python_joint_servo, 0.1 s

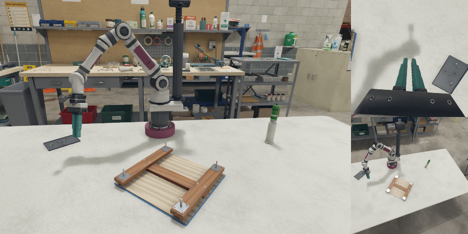R joints 68 31 108 18 39 111, 216 -377 868, 31 -7 -95, -51 -86 -10, 10. Camera 1093 -66 1278, -92 13 -36, 13 99 2
arm.servo_j([1.193, 0.541, 1.890, 0.311, 0.672, 1.929])
arm.gripper.move(0.010)

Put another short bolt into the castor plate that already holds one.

arm.servo_j([1.286, 0.659, 1.683, 0.114, 0.872, 1.887])
